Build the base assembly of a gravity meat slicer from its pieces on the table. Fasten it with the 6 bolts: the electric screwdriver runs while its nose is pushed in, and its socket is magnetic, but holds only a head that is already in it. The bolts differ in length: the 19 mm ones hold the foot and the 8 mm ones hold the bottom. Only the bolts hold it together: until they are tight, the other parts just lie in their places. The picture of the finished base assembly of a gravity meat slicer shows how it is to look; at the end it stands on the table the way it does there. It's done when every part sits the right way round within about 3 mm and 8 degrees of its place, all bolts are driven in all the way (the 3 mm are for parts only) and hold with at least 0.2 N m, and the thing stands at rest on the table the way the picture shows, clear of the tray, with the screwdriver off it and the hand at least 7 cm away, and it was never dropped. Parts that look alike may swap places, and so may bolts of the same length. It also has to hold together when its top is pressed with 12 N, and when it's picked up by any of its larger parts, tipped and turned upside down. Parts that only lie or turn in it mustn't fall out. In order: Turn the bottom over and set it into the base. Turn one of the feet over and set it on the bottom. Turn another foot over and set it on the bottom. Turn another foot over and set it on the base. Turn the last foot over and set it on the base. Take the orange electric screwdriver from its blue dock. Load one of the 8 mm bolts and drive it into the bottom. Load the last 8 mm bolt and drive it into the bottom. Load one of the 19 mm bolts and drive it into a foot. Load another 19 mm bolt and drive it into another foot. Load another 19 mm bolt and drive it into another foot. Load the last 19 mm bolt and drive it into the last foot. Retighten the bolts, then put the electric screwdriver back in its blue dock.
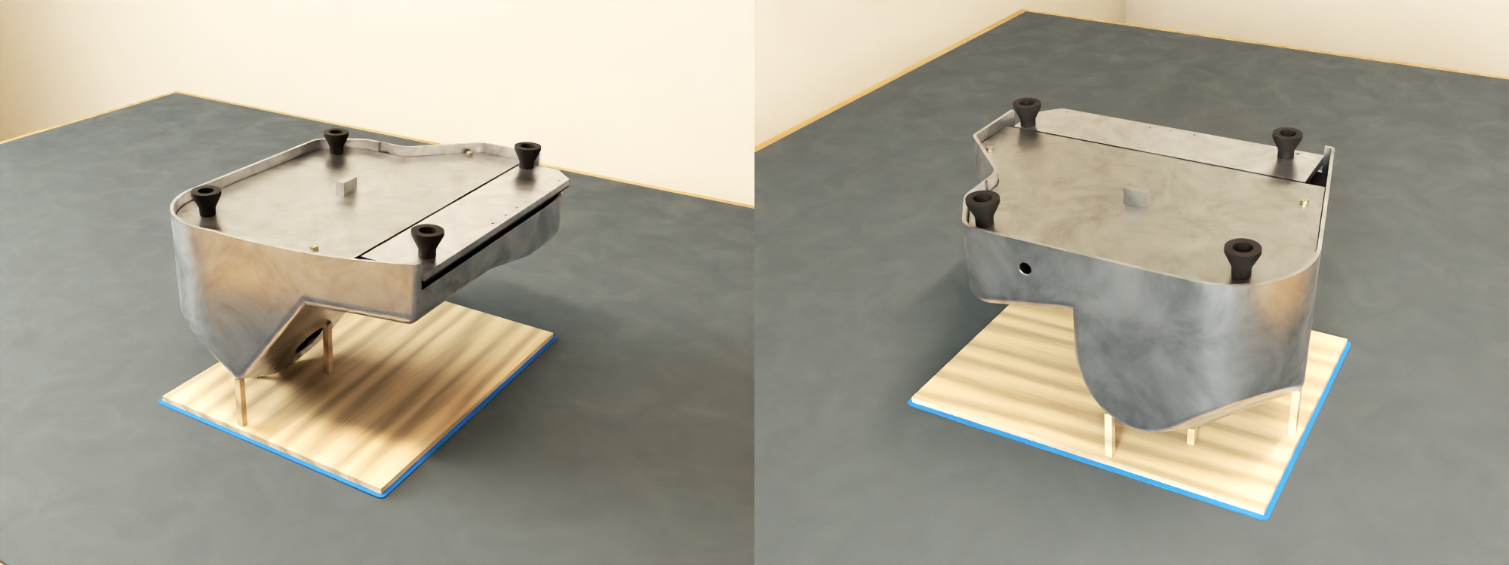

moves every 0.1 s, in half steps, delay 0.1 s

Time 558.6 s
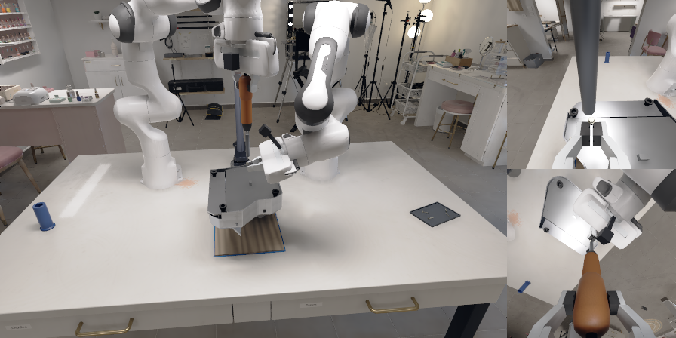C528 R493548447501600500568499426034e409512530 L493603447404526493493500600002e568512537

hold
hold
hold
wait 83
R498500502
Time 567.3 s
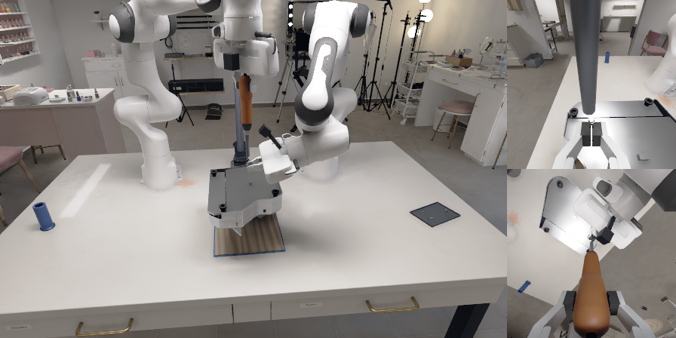C528 R493548446501600500568499426034e409512530 L493603447404526493493500600001e568512537

R496510502
R496520502
R496522500
R498514500
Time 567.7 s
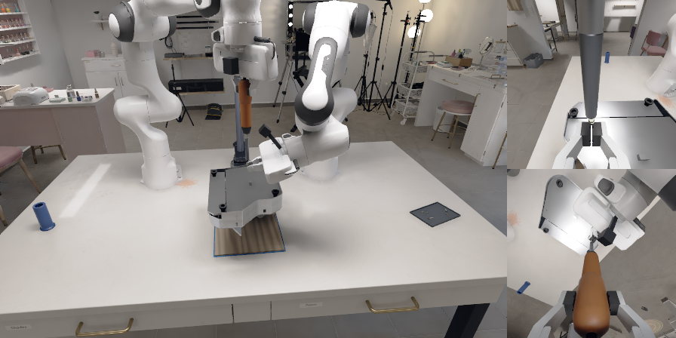C528 R492551447501600500568499426034e409512532 L493603447404526493493500600001e568512537

R500508500
R500506500
hold
R500500500
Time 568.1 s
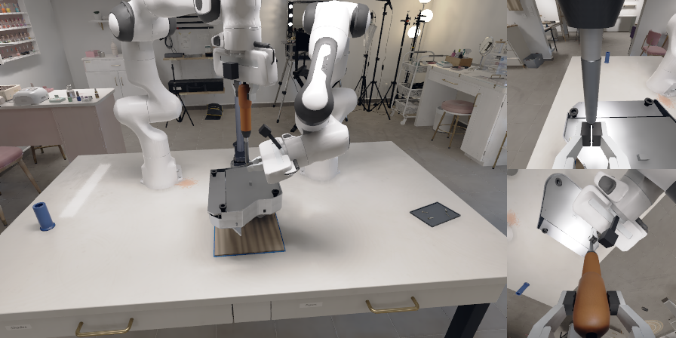C528 R492553447501600500568499426034e409512532 L493603447404526493493500600001e568512537

R500500500
R500500502
hold
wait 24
R500500500500512500500
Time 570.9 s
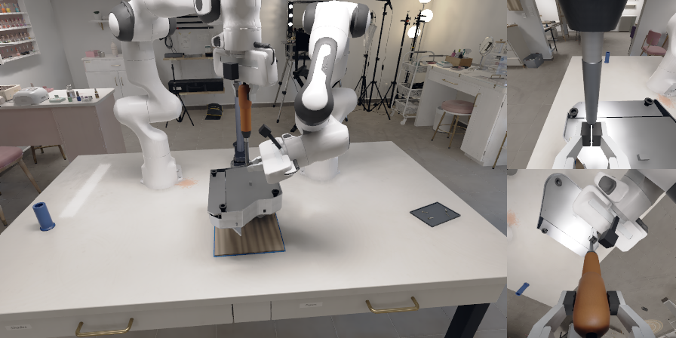C528 R492553447501600500568499426034e408512532 L493604447404526493493500600001e568512537

R500500500500532500500
R500500498500546500500
R500500498500554500500
R500500500500558500500
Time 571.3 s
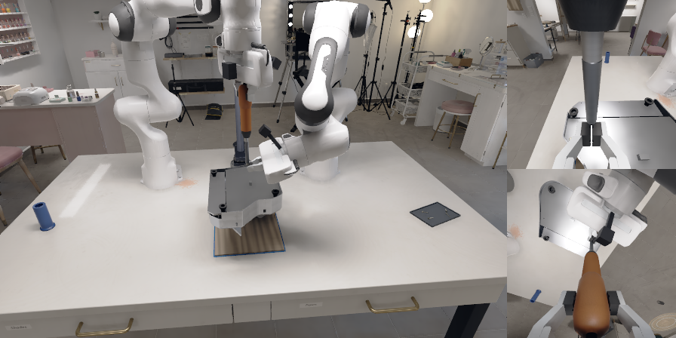C528 R492553447501600500546499411034e409512532 L493604447404526493492500600001e568513537

R500500500500558500500
R500500500500558500500
R500500500500560500500
R500500500500558500500
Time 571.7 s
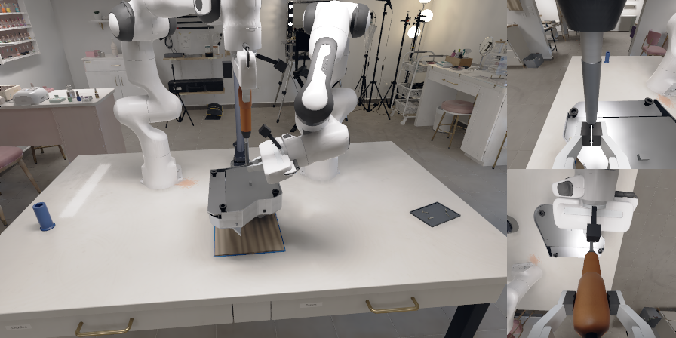C528 R492553447501600500502500400034e408512532 L493604447404526493493500600001e568513537

R500500500500558500500
R500500500500558500500 L500500500
R500500500500556500500
R500500500500538500500
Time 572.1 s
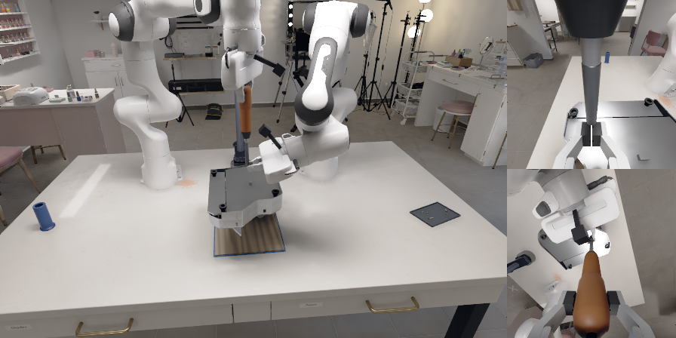C528 R492554447501600499459500409034e408512532 L493603447404526493493500600001e568513537

R500500500500516500500
hold
hold
hold
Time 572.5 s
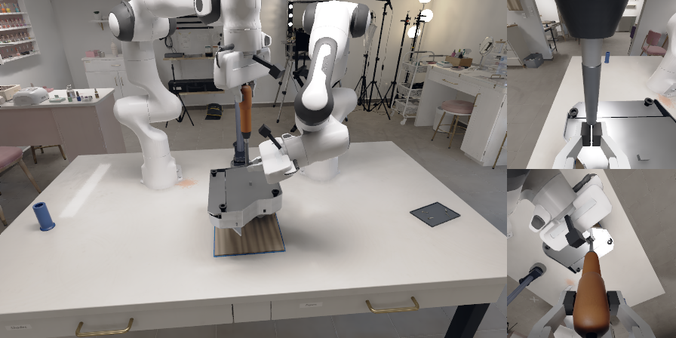C528 R492554447501600499448500415034e408512532 L493604447404526493493500600001e567513537

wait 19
L500500500500500500514
L500500500500500500512
hold
hold
hold
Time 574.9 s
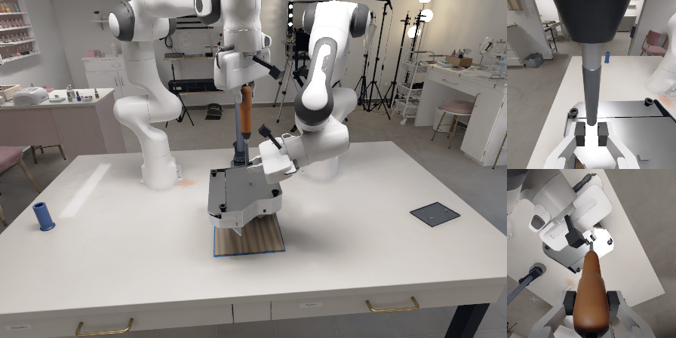C528 R492554447501600499448500415034e408512532 L492603447404526493493500600013e567513537

hold
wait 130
R500492502 L508498501
R498482502 L520494502
R496484517500494500500 L541494503500500498500
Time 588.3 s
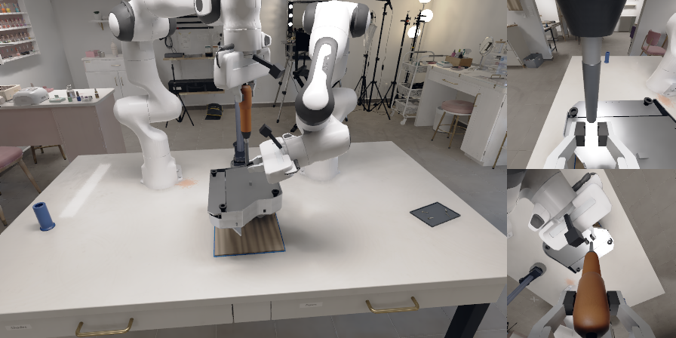C528 R492552447501600499448500415034e408512533 L494603447404526493493500600013e568512538

R489502540500486500500 L563496504500500496500
R484522564500478500500 L580508508499502490500
R479536577500472500500 L589524515496502482500
R478540583500470500500e481494591 L593536521495502478500
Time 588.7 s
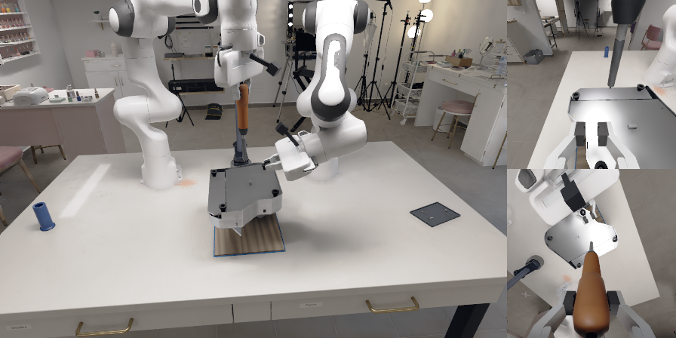C528 R490555457501600499459500409034e406510540 L508604449405532493493502600013e568511542

R476538586500470500500 L591538523497502478500
R476536587500470500500 L591538521497502476500
R476534587500470502500 L593538519497504476500
R478534587500472502500 L593538519497504476500
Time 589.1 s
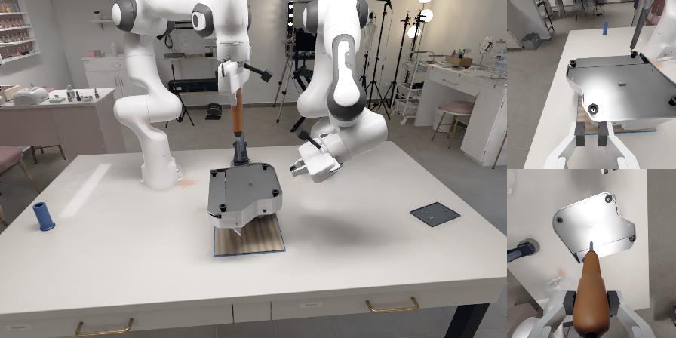C528 R484565478501600499484499401034e399510564 L530613454413548493495506600013e570510548

R478534587500472500500 L591538519499504476500
R479534579500472500500 L589538519499504476500
R484532566500476500500 L589538517497502474500
R489530544502484502500 L589538517497502474504
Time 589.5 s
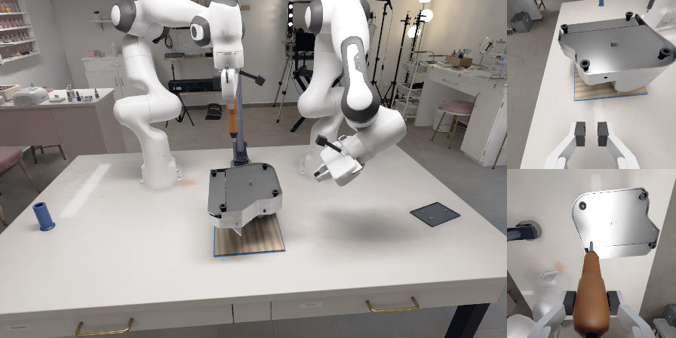C528 R480573495502600499505499400034e391513577 L550621458422562494499508600013e572509549

R494526521 L589536519497504476500
R497520504 L591536521499504476500
L593536521499504476497
L595536521499504476500
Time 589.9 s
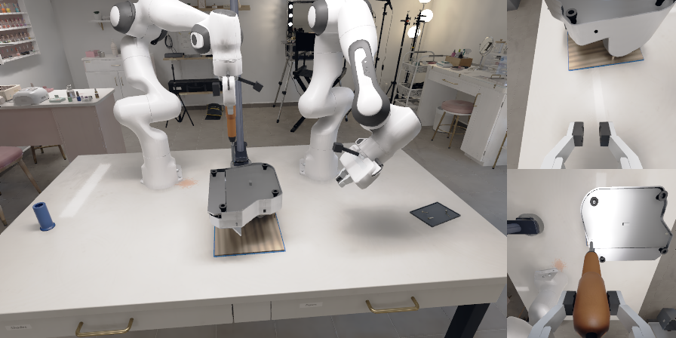C528 R479578497501600500508500400034e390513578 L569629463433574495503510599017e574509549

L595536519499504476500
L595534519499504474500
L595536519499504474500
L593536521499504476500
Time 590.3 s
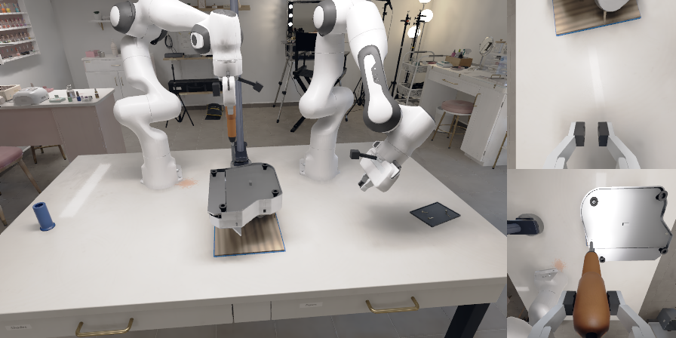C528 R479577497501600500508500400034e390513578 L590636467447585496508510599014e578510546

L595536523499504476500
L595534523499504476500
L597534520499506476500
L597536518499506474504
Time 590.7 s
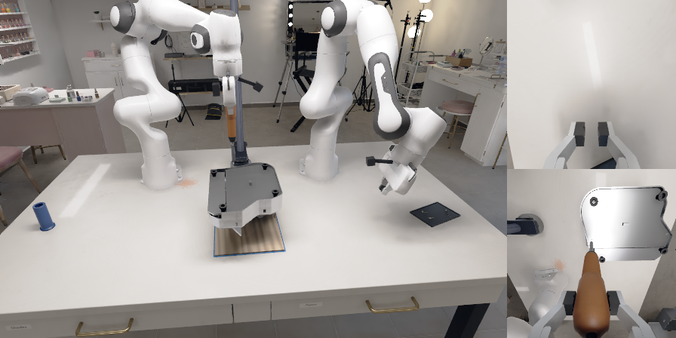C528 R479577497501600500507500400034e390513578 L610643472461592497513508599014e584511543

L595538519499504474500
L593540519501504476500e542514479
L595540519501504476500
L597538516499504476497
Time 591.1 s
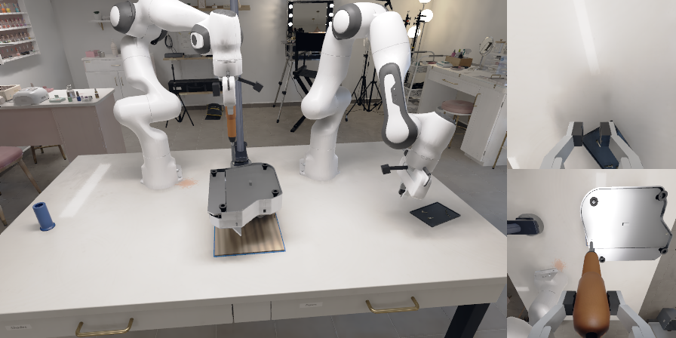C528 R479577497501600500507500400034e390513578 L630651477478597499517505598018e593515538

L595534517499506476500
L587532518501506476500
L579530517499504478500
L562524515500502482500
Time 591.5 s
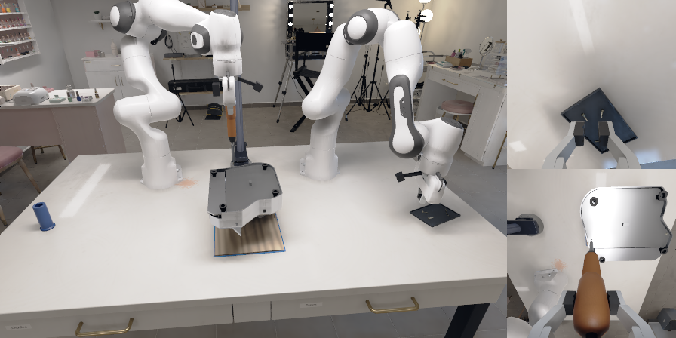C528 R479577497501600500508500400034e390513578 L649658481493600500522502598015e601519534

L546516511501502488500
L525508505499502492500
hold
L502502500
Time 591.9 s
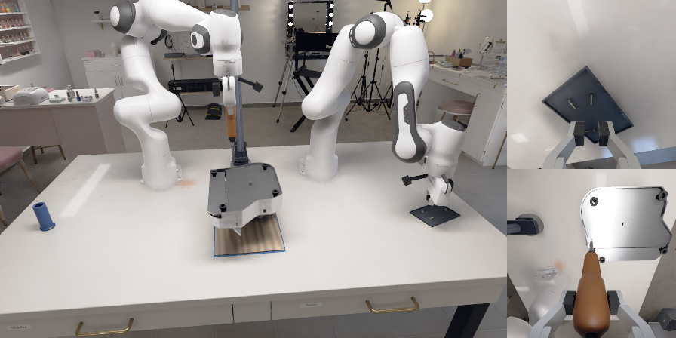C528 R479577497501600500508500400034e390513578 L655660483499600499523501597015e603521532

hold
hold
hold
hold
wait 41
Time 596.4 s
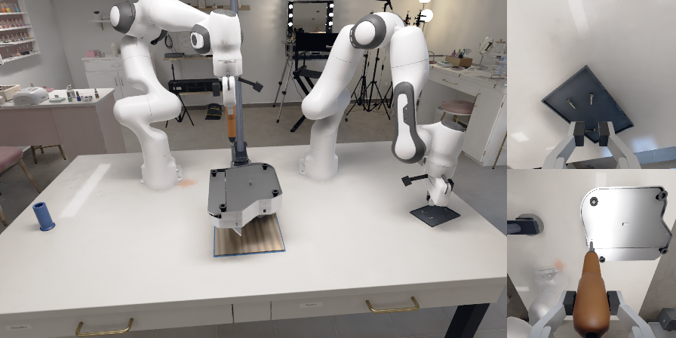C528 R479577497501600500507500400034e390513578 L656661482500600499523501597015e603521532

hold
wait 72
L500500500500500500503
R500506500 L500506500
R500516498 L500516500500502500497
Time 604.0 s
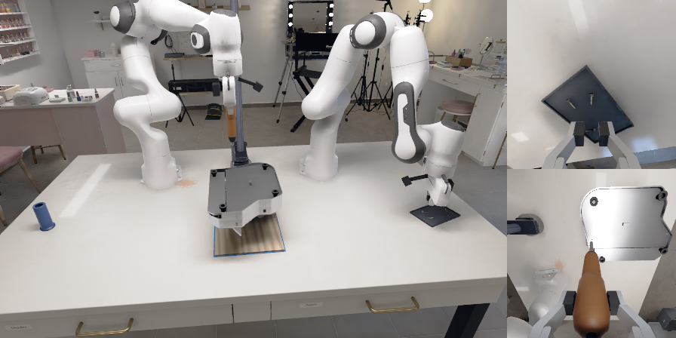C528 R479578497501600500507500400034e390513578 L656661482500600499523501597018e604521531

R500520498 L500526500
R502518500 L500532498500502500493
R502514500 L500530498500502500500
R500510500 L500522498500502500500
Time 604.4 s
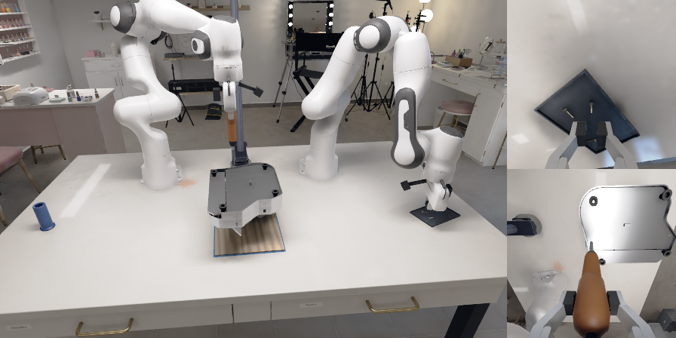C528 R479582497501600500508500400034e391513577 L655667482499600500525500597011e607525528

R500506500 L502518500
R500504500 L500520502
R500502500 L500518502
R500502500 L500512498
